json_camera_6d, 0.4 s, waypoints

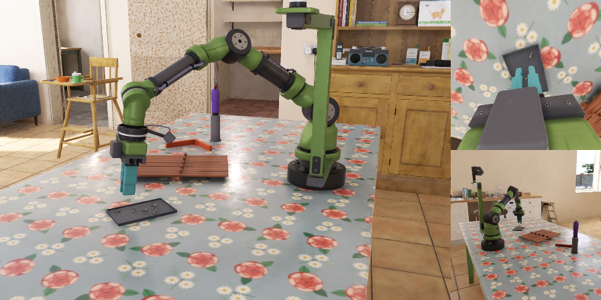R -233 92 1015, -13 97 20, -44 -24 86, 14. Camera 426, 0 -96 -27
{"arm": {"position": [-0.233, 0.092, 1.015], "rotation": [-0.887, -0.022, -0.462, -0.444, -0.240, 0.863], "gripper": 0.014}}

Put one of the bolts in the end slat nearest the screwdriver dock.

{"arm": {"position": [-0.229, 0.094, 1.042], "rotation": [-0.884, -0.380, -0.271, -0.170, -0.279, 0.945], "gripper": 0.014}}
